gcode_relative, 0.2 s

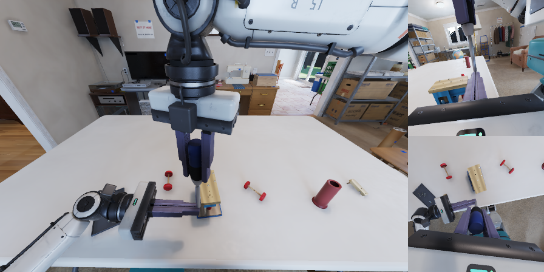R 359 15 277, 0 0 -100, -35 -94 0, 30. L 360 24 132, 2 -99 -10, -100 -2 0, 0. Base. Camera 159 0 495, 84 0 -54, 0 -100 0

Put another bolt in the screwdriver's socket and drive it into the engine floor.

T1 G91 G1 X0.0 Y0.0 Z0.0 A0.0 B0.0 C0.0 S0.0
T2 G91 G1 X0.0 Y0.0 Z0.0 A0.0 B0.0 C0.0 S9.4
